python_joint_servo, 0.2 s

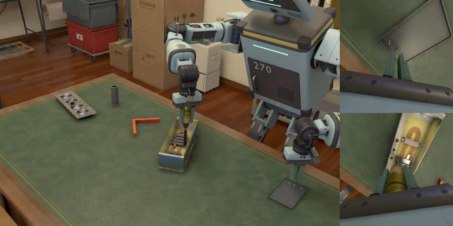R joints 120 25 -105 87 -84 76 -3, 549 -117 151, 1 3 -100, 89 -46 0, 32. L joints 62 61 -53 115 65 -89 -88, 417 331 42, 0 0 -100, 73 -69 1, 8. Torso joints 426. Base. Camera 1550 775 918, -62 -62 -48, -71 70 2
right.servo_j([2.099, 0.440, -1.838, 1.513, -1.464, 1.323, -0.048])
right.gripper.move(0.032)
left.servo_j([1.088, 1.071, -0.932, 2.002, 1.133, -1.550, -1.533])
left.gripper.move(0.008)
torso.move(0.426)
base.move(0.000, 0.000, 0.000)

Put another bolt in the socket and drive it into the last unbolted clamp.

right.servo_j([2.097, 0.444, -1.839, 1.521, -1.468, 1.318, -0.045])
right.gripper.move(0.000)
left.gripper.move(0.009)
